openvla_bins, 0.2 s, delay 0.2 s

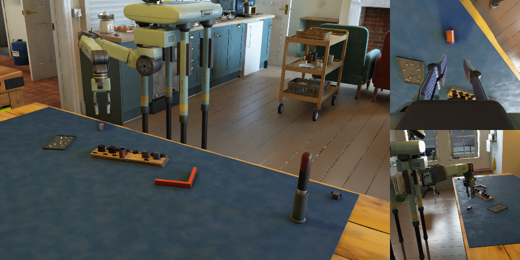R -438 -95 1818, 0 97 26, 98 -5 17, 38. Base. Camera 707, 2 -93 -37

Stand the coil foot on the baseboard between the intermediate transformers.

124 138 139 127 126 127 81 128 128 128
